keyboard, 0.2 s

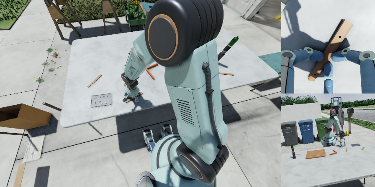R -55 648 315, 0 100 0, -51 0 86, 18, tips 0 -19 132, 14 8 132, -13 9 132. Base. Head -14 62. Camera 650, 0 88 47, 100 0 0

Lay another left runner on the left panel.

> r4 x3
